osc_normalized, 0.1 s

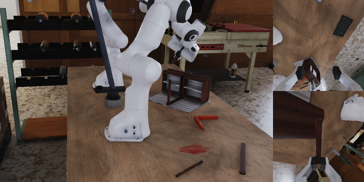R 452 174 239, -36 37 -86, -72 48 51, 8. L 403 499 342, 6 -7 -100, 95 30 4, 60. Camera -231 -1581 674, 22 91 -34, 98 -22 3

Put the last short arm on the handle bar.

[-0.015, -0.046, -0.024, -0.066, -0.134, 0.112, 1.00, -0.071, 0.116, -0.049, -0.005, 0.015, 0.177, -0.51]
